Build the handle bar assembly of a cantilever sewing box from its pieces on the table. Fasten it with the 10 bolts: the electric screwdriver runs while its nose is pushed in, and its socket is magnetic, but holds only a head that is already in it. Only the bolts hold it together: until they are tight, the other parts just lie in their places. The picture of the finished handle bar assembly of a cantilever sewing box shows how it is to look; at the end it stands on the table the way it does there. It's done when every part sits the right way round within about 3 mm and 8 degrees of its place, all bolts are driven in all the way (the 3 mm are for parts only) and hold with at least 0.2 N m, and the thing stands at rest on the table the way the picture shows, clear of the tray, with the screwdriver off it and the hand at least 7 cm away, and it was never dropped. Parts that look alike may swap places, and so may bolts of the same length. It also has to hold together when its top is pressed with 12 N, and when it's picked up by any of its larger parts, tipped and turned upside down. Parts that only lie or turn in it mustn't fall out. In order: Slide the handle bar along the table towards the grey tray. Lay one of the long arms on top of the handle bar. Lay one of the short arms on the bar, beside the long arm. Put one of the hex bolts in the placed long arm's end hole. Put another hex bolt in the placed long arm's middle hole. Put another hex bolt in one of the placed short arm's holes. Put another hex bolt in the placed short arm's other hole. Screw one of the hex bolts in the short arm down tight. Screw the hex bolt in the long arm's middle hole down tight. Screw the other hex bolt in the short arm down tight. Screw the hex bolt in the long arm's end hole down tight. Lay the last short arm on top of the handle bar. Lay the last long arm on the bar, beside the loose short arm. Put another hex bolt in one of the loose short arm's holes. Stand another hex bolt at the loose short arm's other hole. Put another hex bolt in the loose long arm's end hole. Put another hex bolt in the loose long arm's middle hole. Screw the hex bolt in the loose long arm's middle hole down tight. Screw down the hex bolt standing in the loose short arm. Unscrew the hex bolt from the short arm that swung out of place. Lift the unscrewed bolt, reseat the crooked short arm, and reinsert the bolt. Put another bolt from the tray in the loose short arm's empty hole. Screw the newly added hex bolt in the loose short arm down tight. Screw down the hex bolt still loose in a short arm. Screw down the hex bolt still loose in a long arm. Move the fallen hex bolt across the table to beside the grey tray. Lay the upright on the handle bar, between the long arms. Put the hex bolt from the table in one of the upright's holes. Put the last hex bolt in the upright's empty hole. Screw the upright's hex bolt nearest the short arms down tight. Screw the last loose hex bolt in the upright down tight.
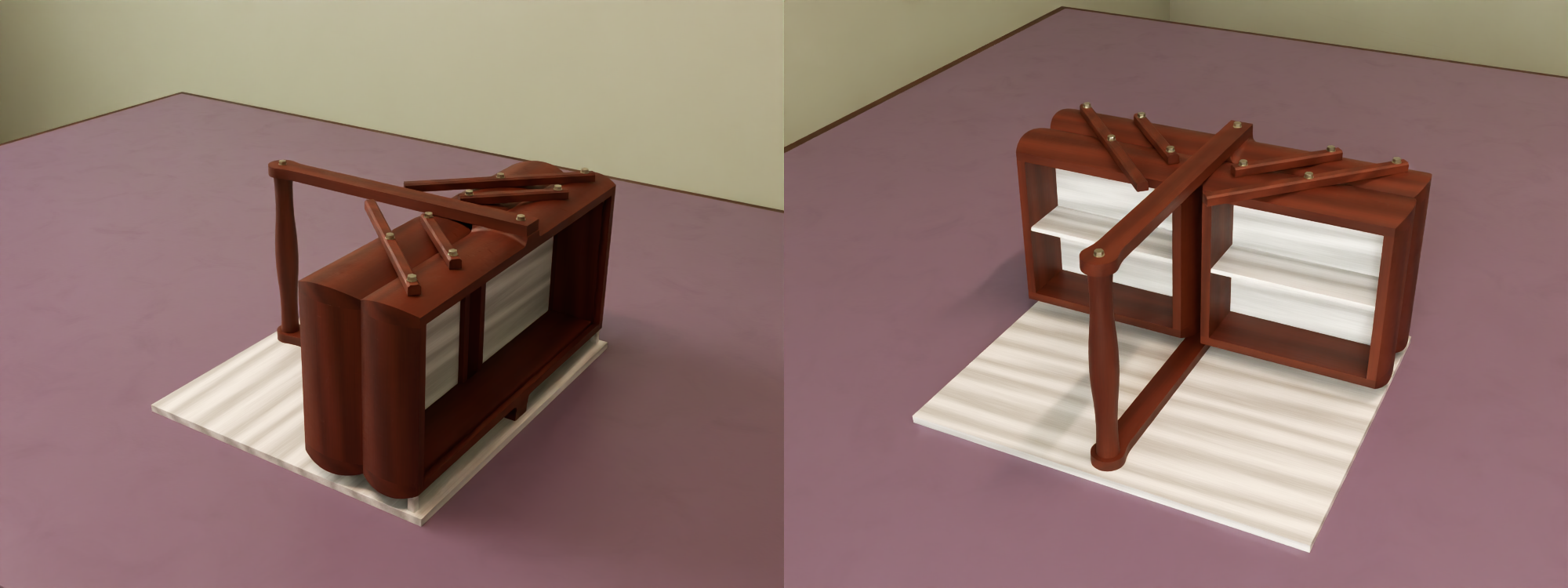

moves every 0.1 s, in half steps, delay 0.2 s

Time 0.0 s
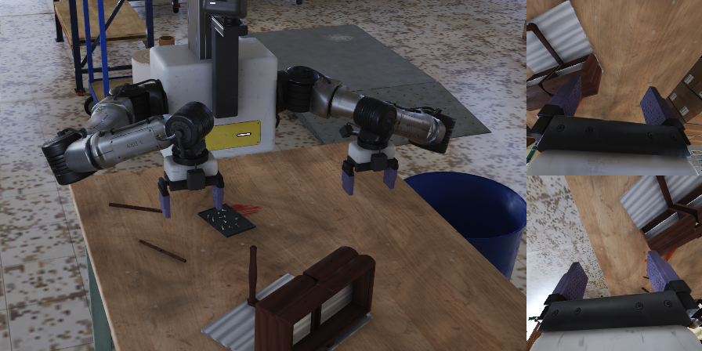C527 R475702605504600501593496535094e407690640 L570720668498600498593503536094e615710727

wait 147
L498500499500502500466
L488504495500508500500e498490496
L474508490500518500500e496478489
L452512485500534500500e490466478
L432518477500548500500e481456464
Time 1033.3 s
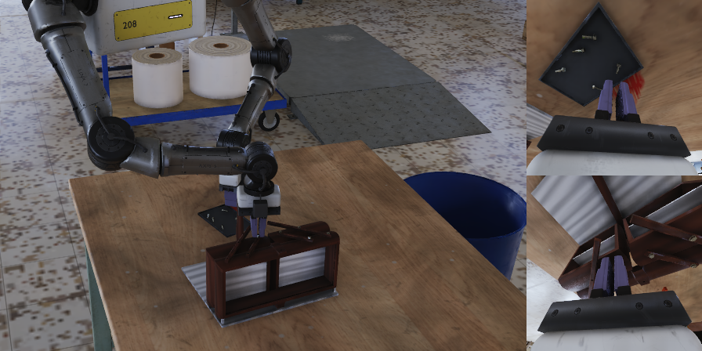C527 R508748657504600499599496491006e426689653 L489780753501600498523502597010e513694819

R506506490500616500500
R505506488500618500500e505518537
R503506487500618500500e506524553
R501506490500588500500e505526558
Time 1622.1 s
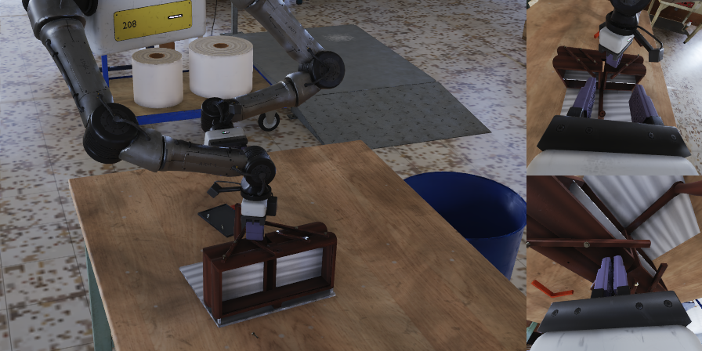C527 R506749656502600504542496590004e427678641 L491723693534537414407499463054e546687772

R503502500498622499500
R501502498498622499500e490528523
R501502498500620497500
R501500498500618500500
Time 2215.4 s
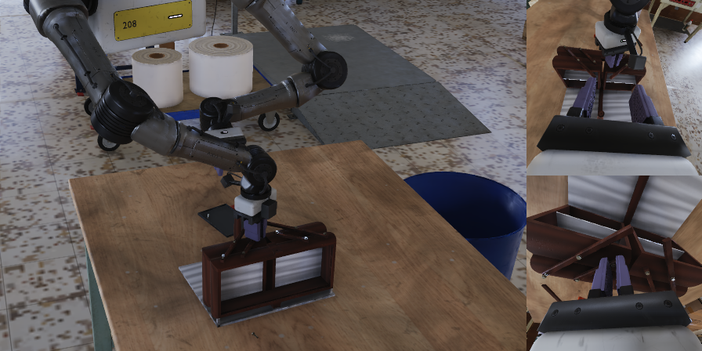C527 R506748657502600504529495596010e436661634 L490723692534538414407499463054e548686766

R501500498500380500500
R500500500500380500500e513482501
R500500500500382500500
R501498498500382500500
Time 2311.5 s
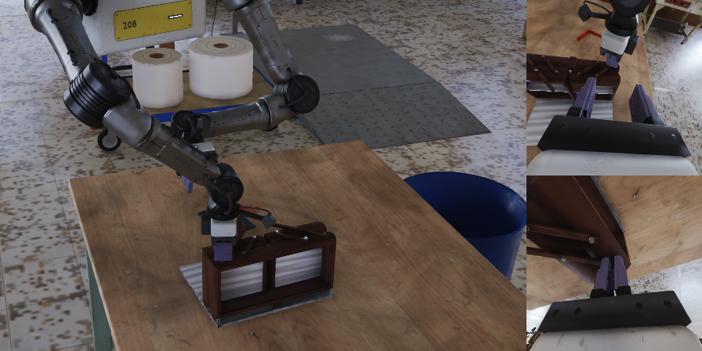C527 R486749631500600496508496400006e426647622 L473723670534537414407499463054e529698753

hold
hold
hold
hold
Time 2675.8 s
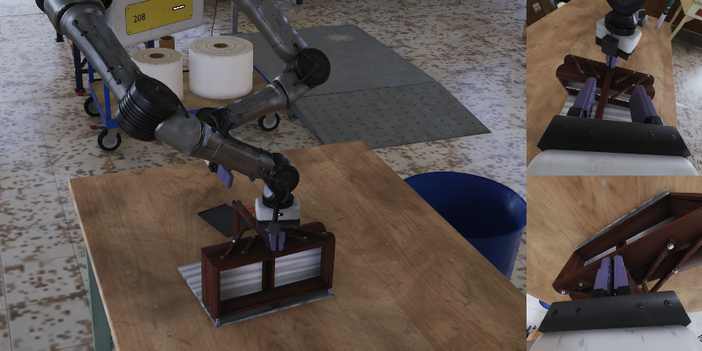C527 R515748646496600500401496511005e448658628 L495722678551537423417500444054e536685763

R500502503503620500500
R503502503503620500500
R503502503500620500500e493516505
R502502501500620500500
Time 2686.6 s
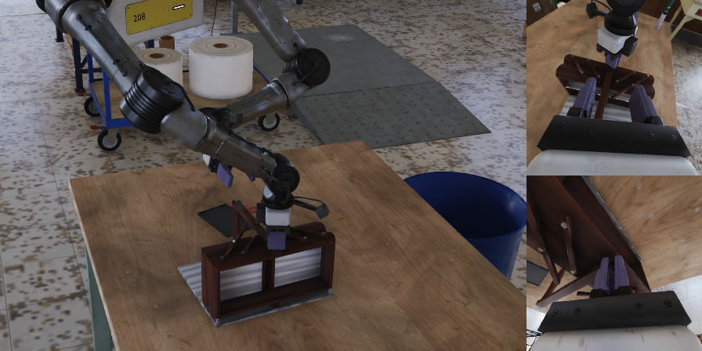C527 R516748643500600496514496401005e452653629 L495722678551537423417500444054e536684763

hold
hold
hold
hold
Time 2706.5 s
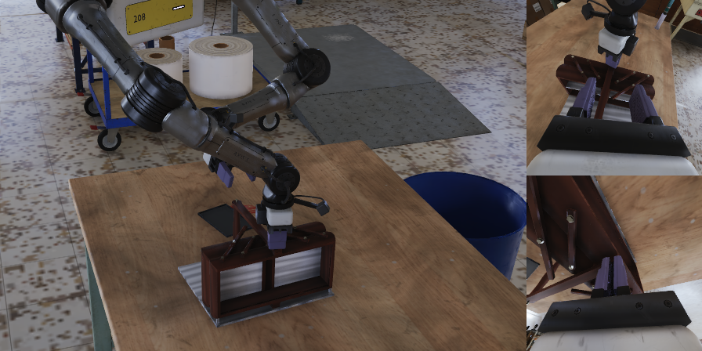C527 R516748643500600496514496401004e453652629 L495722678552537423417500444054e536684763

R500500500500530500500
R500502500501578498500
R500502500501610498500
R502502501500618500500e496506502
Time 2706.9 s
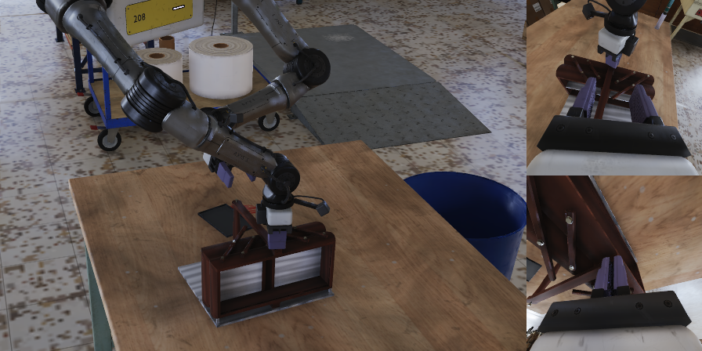C527 R516748643499600496497496400004e452653628 L495722678551537423417500444054e536684763

R502502501500620500500
R502502501500620500500
R500502503500620500500e494510500
R500502503500620500500
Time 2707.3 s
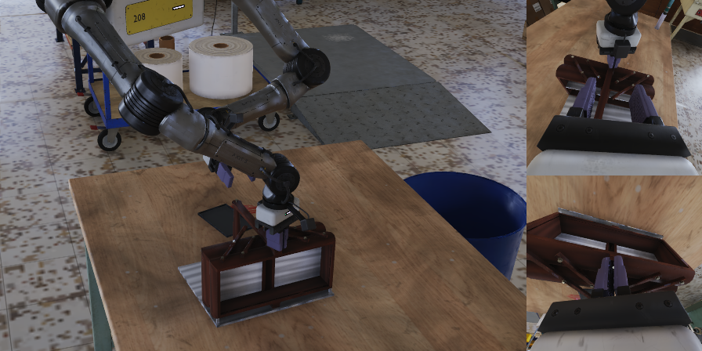C527 R515748644497600498421496439005e450655629 L495722678551537423417500444054e536684763

R500502503500620500500
R502502501501620498500e493510502
R502502501501620498500
R500500500500618500500
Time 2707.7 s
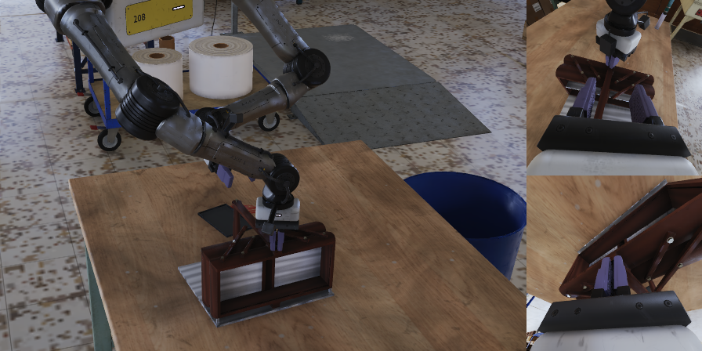C527 R515748646496600501403496524005e449657629 L495722678551537423417500444054e536684763

R500500500500618500500
R500500500500620500500e493512502
R500500500500620500500
R500500500500620500500
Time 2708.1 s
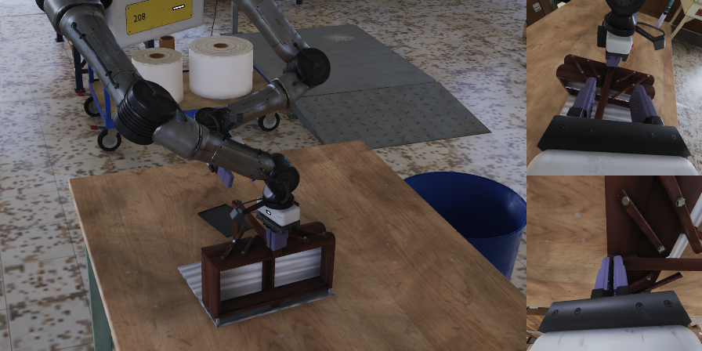C527 R517748647499600504457496590005e447660629 L495722678551537423417500444054e536684763

R497500500500620500500e490514505
R499500502500620500500
R499500502500618500500
R500500500501620498500e490516502
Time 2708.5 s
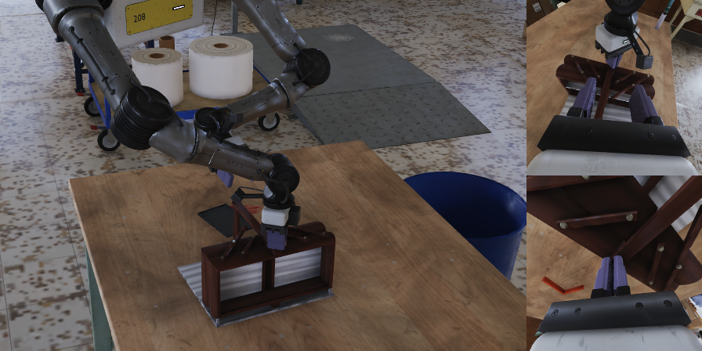C527 R518748646503600502554497584005e445663631 L496722678552537423417500444054e536684763

R500502500501620498500
R500502500500618500500
R500502500500618500500e492518509
R500502500500620500500
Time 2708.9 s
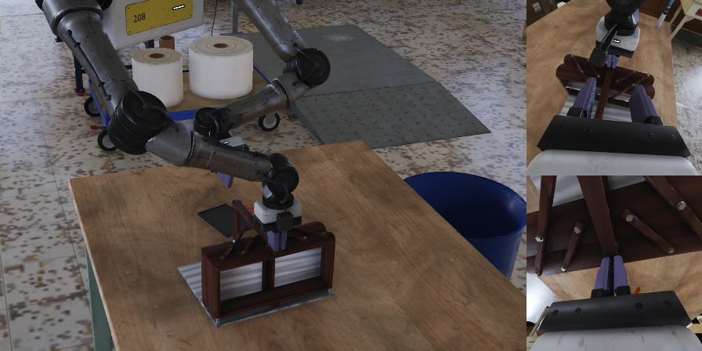C527 R518748644504600500598496521004e443667632 L495722678551537423417500444054e536684763

R500502500500620500500
R500502503500620500514e489520509
R500500503500558500505
R500500500500460500500
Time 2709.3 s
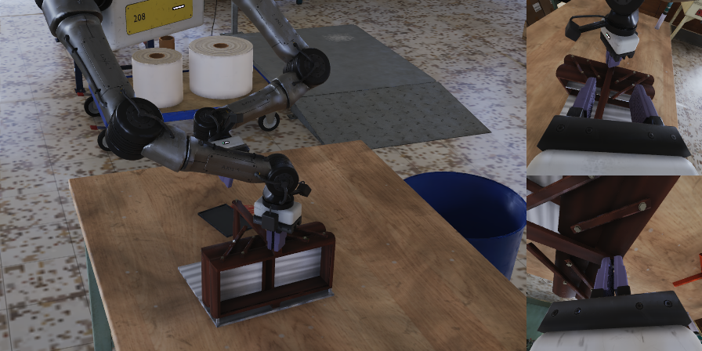C527 R517748643503600497578496437005e441672634 L495722678551538423417500444054e536684763

R500498500500398500500
R500496500500382500500e511476488
R500496500500380500500
R500498500500380500500
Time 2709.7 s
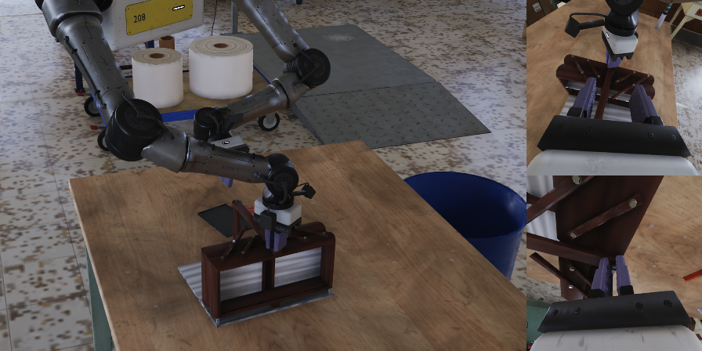C527 R518748643503600498593496465010e442669632 L495722678552537423417500444054e536684763

R502500501502380501500e512478492
R502500501500382500500
R501498498500380500500
R498502499502380501500e510482495
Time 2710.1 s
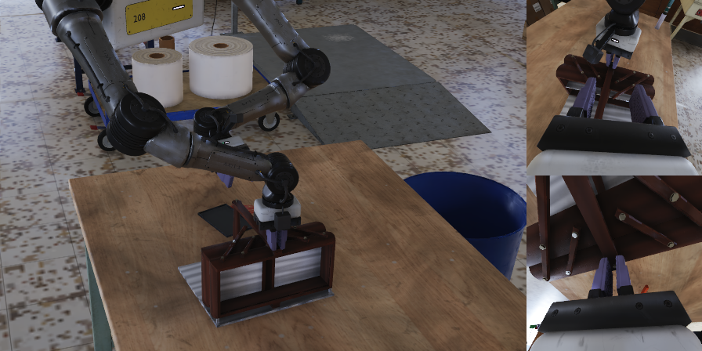C527 R519747645504600502580496560010e444665630 L495722678551537423417500444054e536684763

R500500500500382500500
R502500501500382500500
R500500500500380500500e511482496
R500500500500380500500
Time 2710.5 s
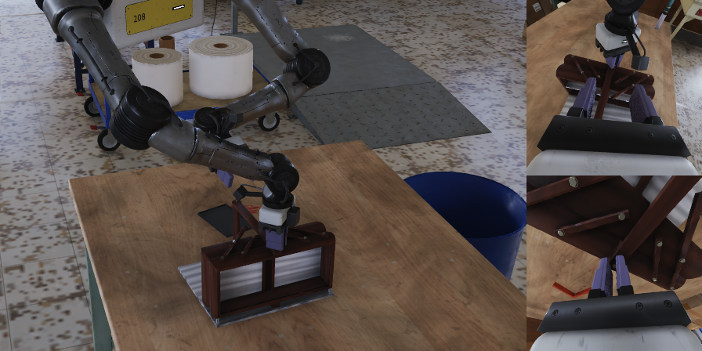C527 R518748646502600504514496599010e446661629 L496722678552537423417500444054e536684763

R501498498500380500500
R500500500500380500500e510486498
R500500500500380500500
R500500500500382500500
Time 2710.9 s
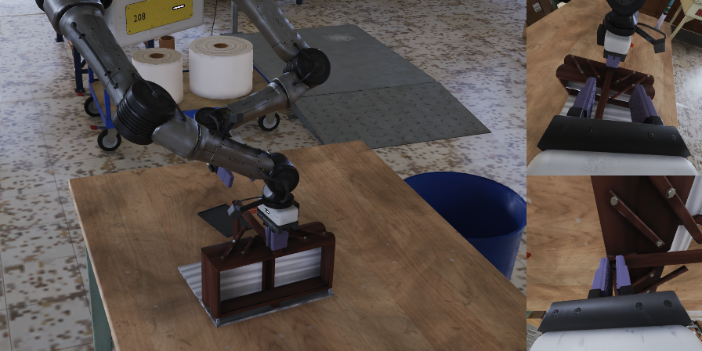C527 R516748647498600503423496564010e448658629 L495722678551537423417500444054e536684763

R500500500500382500500e510486498
R499500502500380500500
R500498500500380500500
R500500500500380500500
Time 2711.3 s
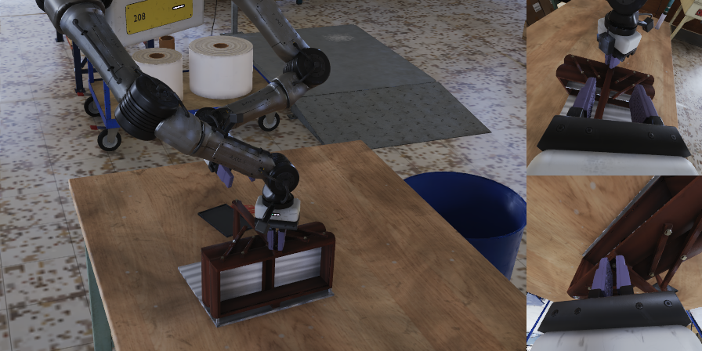C527 R515748646496600500402496481010e450655628 L495722678551537423417500444054e536684763

R500502500500380500500e510488501
R500502500500380500490
R501500498500382500500
R500502500500382500500e507492501
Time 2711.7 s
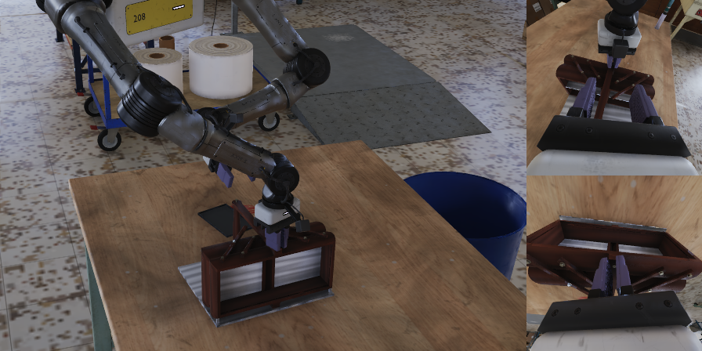C527 R515748644497600497445496417010e452653628 L495722678551537423417500444054e536684763

R500502500500412500500
R502500501500460500500
hold
hold
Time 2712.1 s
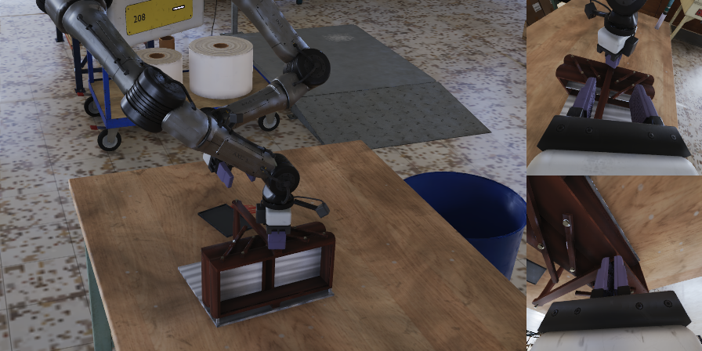C527 R516748643500600496513496401005e453652629 L495722678551537423417500444054e536685763

hold
hold
hold
hold
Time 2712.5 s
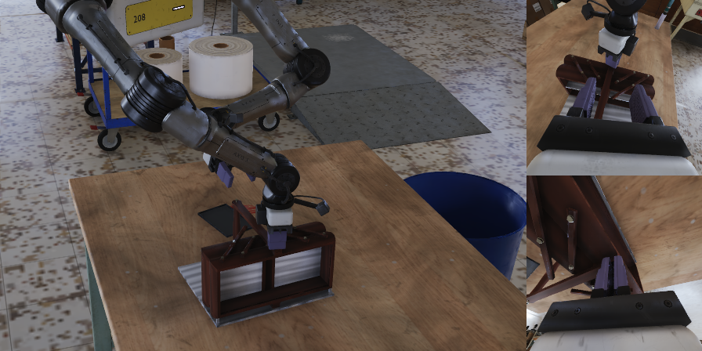C527 R516748643500600496515496401005e453652629 L495722678551537423417500444054e536685763

hold
hold
hold
hold
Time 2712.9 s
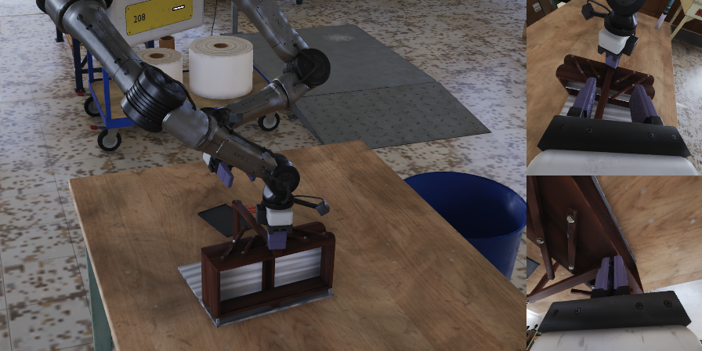C527 R516748643500600496514496401005e453652629 L495722678551537423417500444054e536685763

hold
hold
hold
hold
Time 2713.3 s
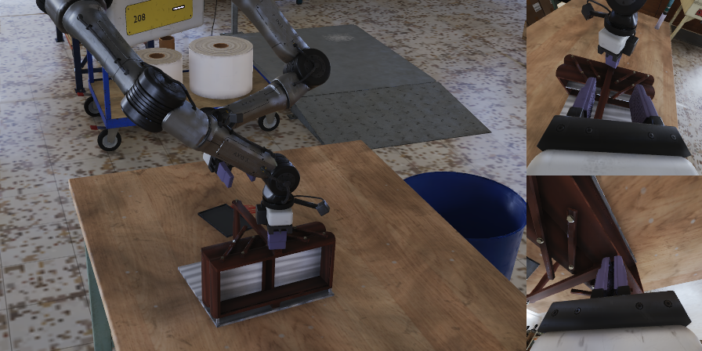C527 R516748643500600496514496401005e453652629 L495722678551537423417500444054e536685763

hold
hold
hold
hold
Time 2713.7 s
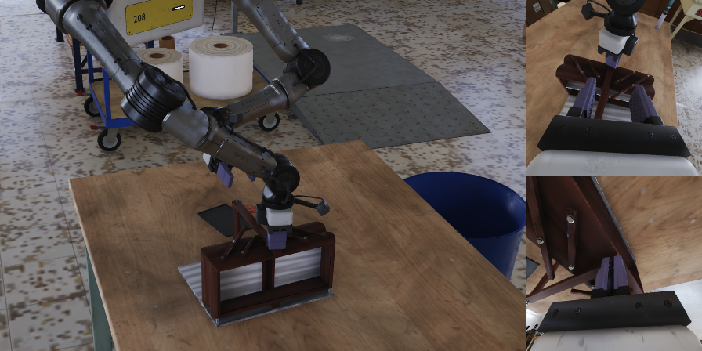C527 R516748643500600496514496401005e453652629 L495722678551537423417500444054e536685763

hold
hold
hold
hold
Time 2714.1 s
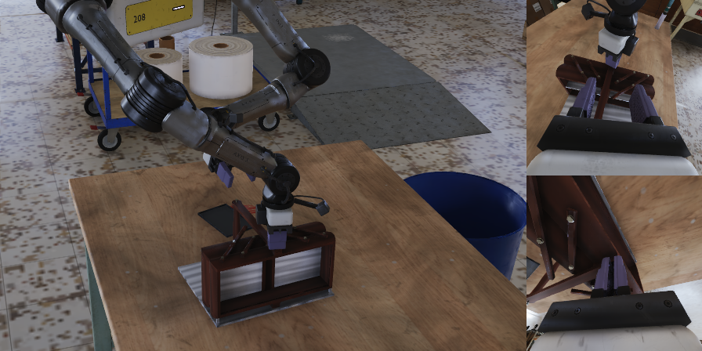C527 R516748643500600496514496401005e453652629 L495722678551537423417500444054e536685763

hold
hold
hold
hold
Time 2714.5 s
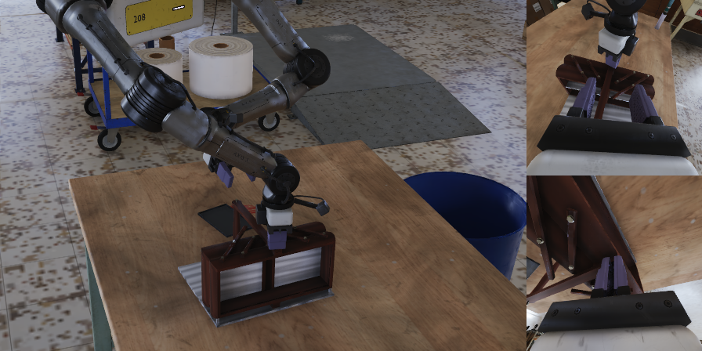C527 R516748643500600496514496401005e453652629 L495722678551537423417500444054e536685763

hold
hold
hold
hold
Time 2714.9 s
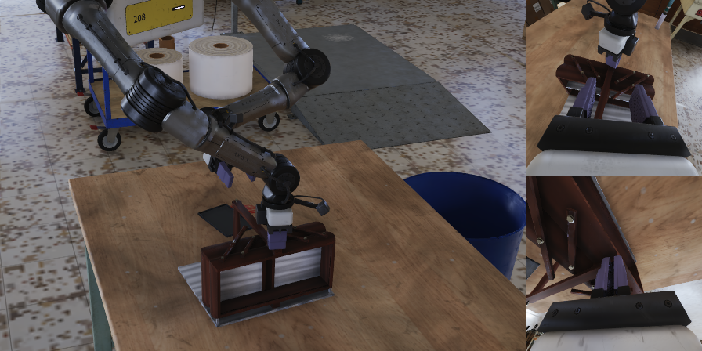C527 R516748643500600496514496401005e453652629 L495722678551537423417500444054e536685763

hold
hold
hold
hold
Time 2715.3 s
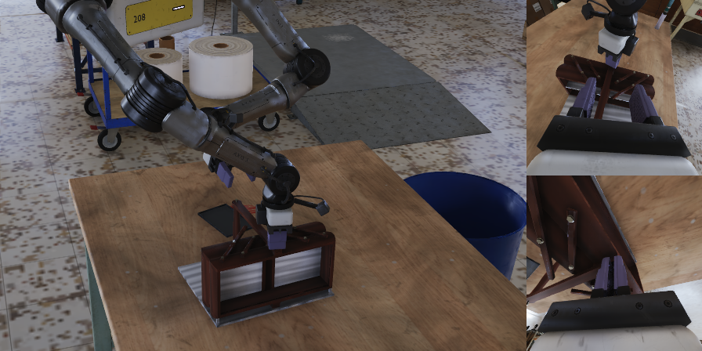C527 R516748643500600496514496401005e453652629 L495722678551537423417500444054e536685763

hold
hold
hold
hold
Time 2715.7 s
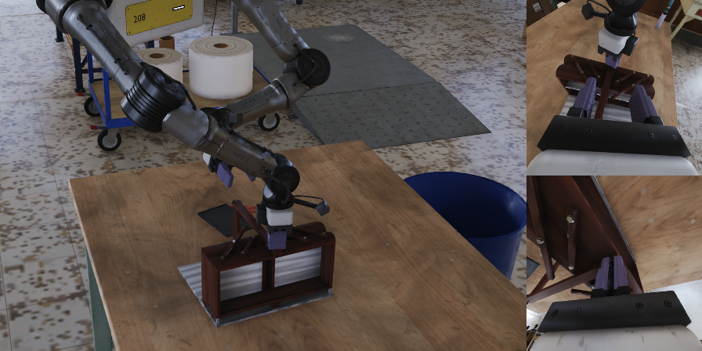C527 R516748643500600496514496401005e453652629 L495722678551537423417500444054e536685763

hold
hold
hold
hold
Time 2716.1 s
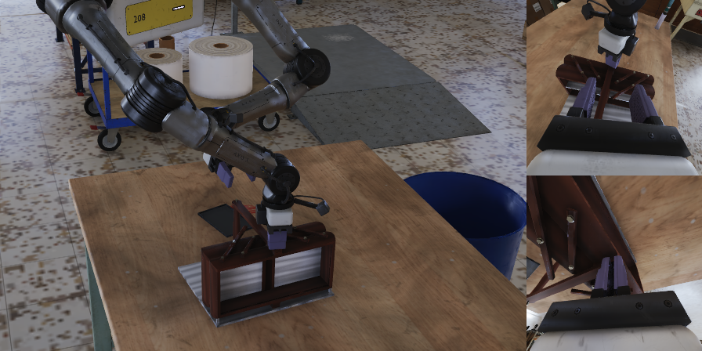C527 R516748643500600496514496401005e453652629 L495722678551537423417500444054e536685763

hold
hold
hold
hold
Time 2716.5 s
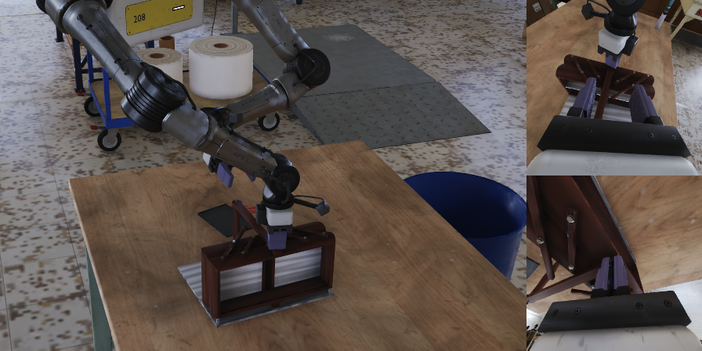C527 R516748643500600496514496401005e453652629 L495722678551537423417500444054e536685763

L500500500500498500500
R499502502 L503510481500488500500
R497506500 L507526456500476500500
R496510502 L508534440500470500500
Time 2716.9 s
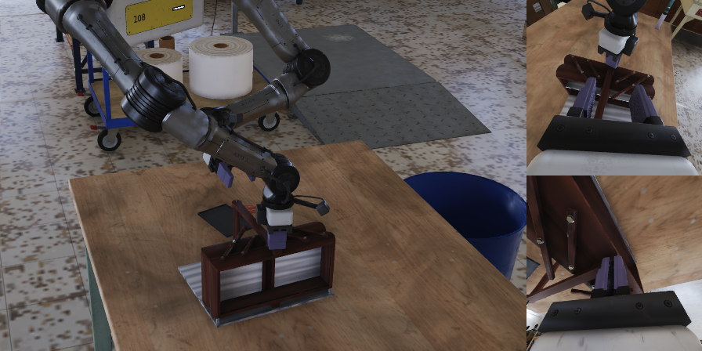C527 R516748643500600496514496401005e453652628 L496723677554537425419500441054e534686762

R493514502 L508536443500468500500
R492518503 L507532450500470500500
R489522504 L503526460500476500500
R488526505 L501520474502484501500
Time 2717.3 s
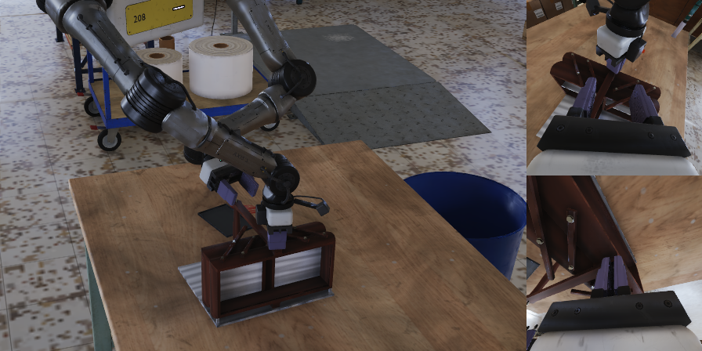C527 R516748643500600496514496401005e452652629 L497729665568537437432500426054e521691750

R486530507 L499514486502490501500
R486532507502518501500 L498506493500494500500
R486534507502544501500
R485534508500566503500
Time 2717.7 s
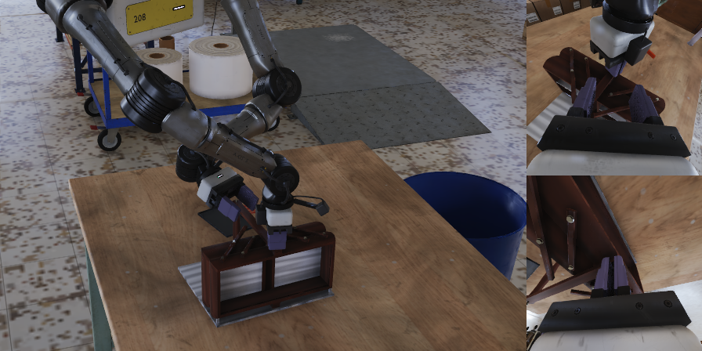C527 R516748643501600496513496401005e452653628 L498733659575537445441500419054e515692745

R485534508500578503500e498522511
R485534508502574501500
R485536508502562501500
R483536507500544503500
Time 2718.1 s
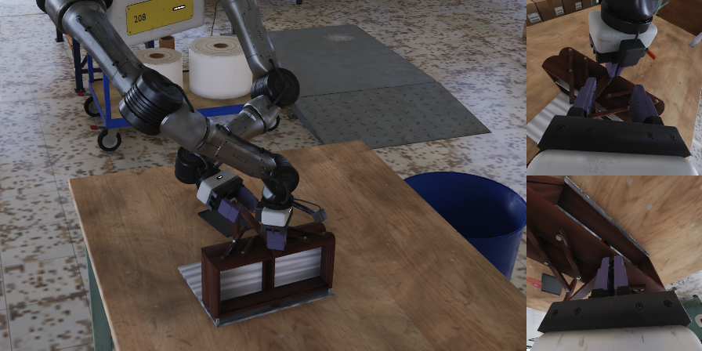C527 R515748644499600496465496406005e451653628 L498733658575537446442500419054e515692745

R483536507500528503500
R483536507500516503500
hold
hold
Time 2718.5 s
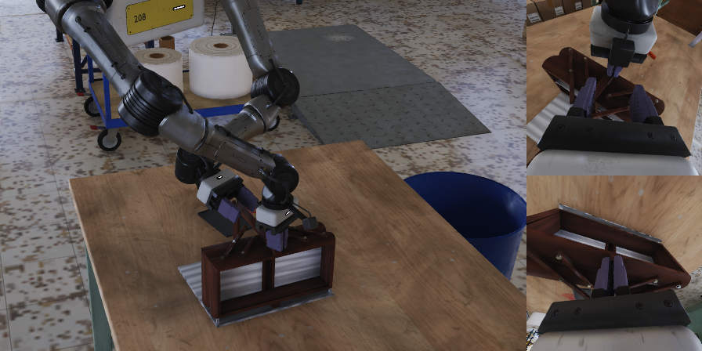C527 R515748644499600497440497420005e451654628 L498733659575537446442500419054e515692745

hold
hold
hold
L497502503
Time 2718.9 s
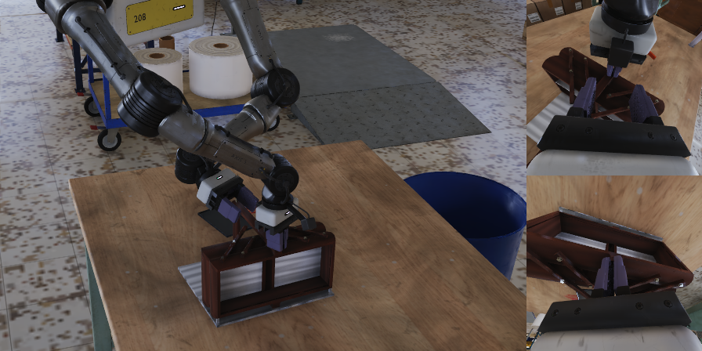C527 R515748644499600497440497420005e451654628 L498733659575537446442500419054e515692745

R482538508 L503506500
R479540508 L511510494
R479544508 L520512486
R478546510 L526514483
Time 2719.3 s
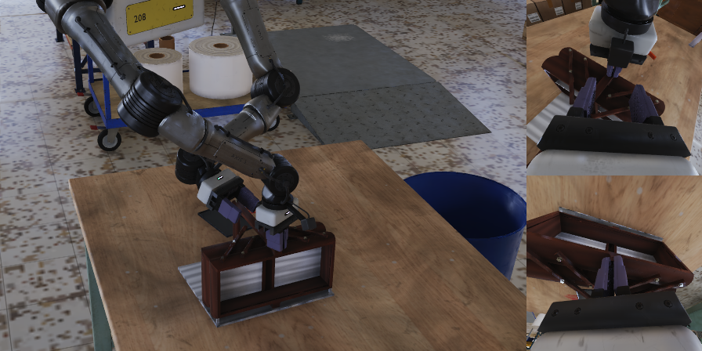C527 R515748644499600497440497420005e450654628 L500734657575537446442500419054e515692745

L527518481e506488484
L524518481
L523518483
L522518484
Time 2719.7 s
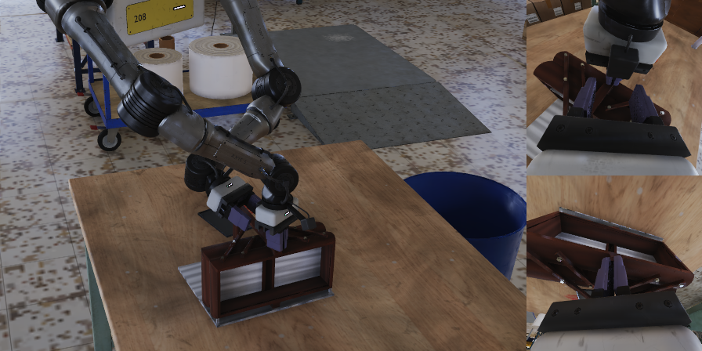C527 R515748644499600497440497420005e450654628 L507737652575537446442500419054e515690742

L518514489
L511510494
L504508498
L502508501502500501460
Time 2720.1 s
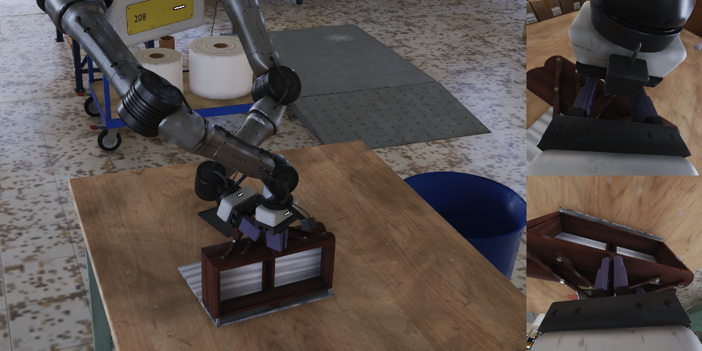C527 R515748644499600497440497420005e450654628 L512739648575537446442500419054e515689740

L499506502502500501460
L499504502500500500460
hold
hold
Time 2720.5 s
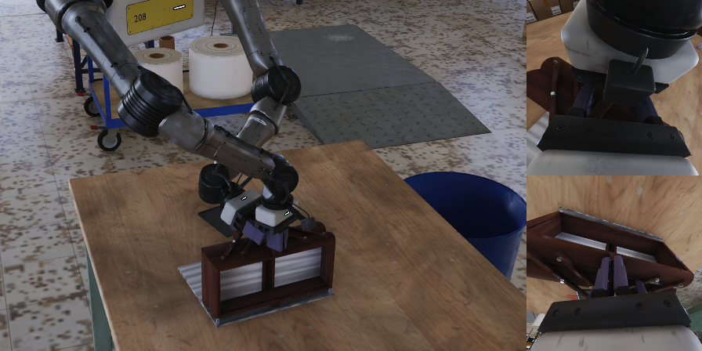C527 R515748644499600497440497420005e450654628 L513740647575537446442500419054e515689739

L495504506502500501460
L496504507502500501462
hold
hold
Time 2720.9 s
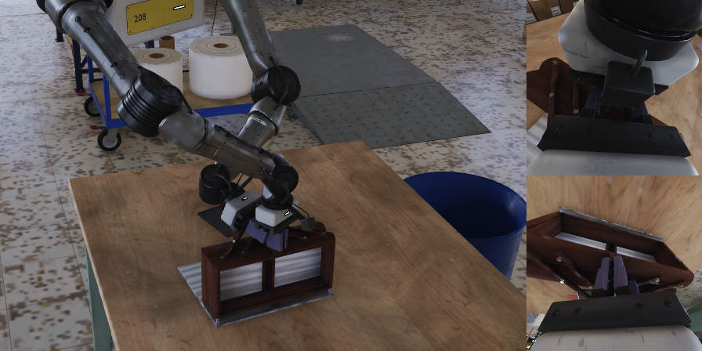C527 R515748644499600497440497420004e450654628 L513740647575537446442500419032e515689739

hold
hold
hold
hold
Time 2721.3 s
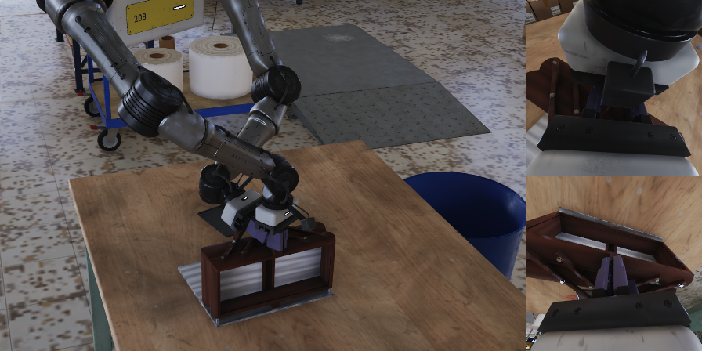C527 R515748644499600497440497420004e450654628 L513740647575537446442500419032e515689739

hold
hold
hold
R478546510502508504500 L496502507500508500500
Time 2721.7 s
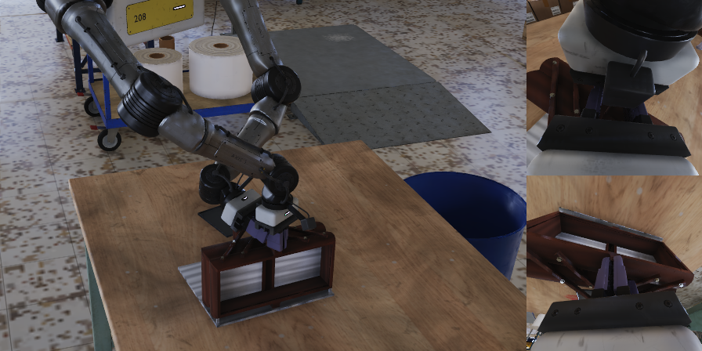C527 R515748644499600497440497420004e450654628 L513740647575537446442500419032e515689739

R478546510502524504500 L498502509500524500500
R478546510503536503500 L498502509500534500500
R478546510503538503500e497524513 L501504508500538500500
R479546508503538503500 L501504508500538500500
